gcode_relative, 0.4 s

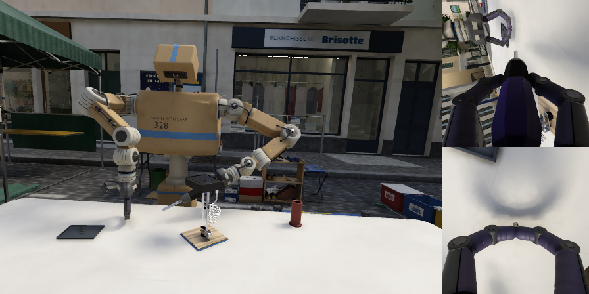R 383 -102 14, 0 1 -100, -94 -35 0, 0, tips 0 -6 129, 0 7 129. L 320 151 107, 43 -82 -37, -16 34 -93, 27, tips 0 23 146, 0 -20 146. Base. Camera 1155 258 409, -99 -3 -14, -4 100 4

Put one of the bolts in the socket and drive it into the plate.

T1 G91 G1 X0.4 Y0.1 Z3.2 A0.0 B0.0 C-0.5 S0.0
T1 M100 (thumb) 0.0 -1.0 0.1
T1 M100 (index) 0.0 -1.2 -1.6
T2 G91 G1 X0.0 Y0.0 Z0.0 A0.0 B0.0 C0.0 S12.3
T2 M100 (thumb) 0.0 0.1 -0.9
